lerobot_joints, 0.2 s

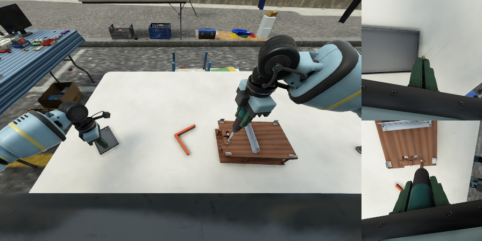R joints 102 46 -73 115 -91 103 -29, 436 -208 264, 1 -1 -100, -99 -11 -1, 33. L joints 64 57 -57 91 78 -87 150, 449 363 49, -15 -15 -98, -83 -51 21, 2. Torso joints 457. Base. Camera 158 0 606, 62 0 -78, 0 -100 0
{"right_j1.pos": 101.6, "right_j2.pos": 46.1, "right_j3.pos": -72.5, "right_j4.pos": 115.2, "right_j5.pos": -91.0, "right_j6.pos": 103.0, "right_j7.pos": -28.5, "right_grip.pos": 30, "left_j1.pos": 64.5, "left_j2.pos": 56.9, "left_j3.pos": -57.2, "left_j4.pos": 91.4, "left_j5.pos": 78.3, "left_j6.pos": -86.5, "left_j7.pos": 149.7, "left_grip.pos": 2, "t1.pos": 457.0, "forward.pos": 0.0, "left.pos": 0.0, "turn_left.pos": 0.0}

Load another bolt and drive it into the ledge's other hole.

{"right_j1.pos": 105.5, "right_j2.pos": 42.1, "right_j3.pos": -75.9, "right_j4.pos": 115.4, "right_j5.pos": -88.7, "right_j6.pos": 101.7, "right_j7.pos": -24.4, "right_grip.pos": 0, "left_j1.pos": 65.3, "left_j2.pos": 53.0, "left_j3.pos": -56.5, "left_j4.pos": 84.7, "left_j5.pos": 87.8, "left_j6.pos": -91.2, "left_j7.pos": 133.1, "left_grip.pos": 3, "t1.pos": 458.1, "forward.pos": 0.0, "left.pos": 0.0, "turn_left.pos": 0.0}
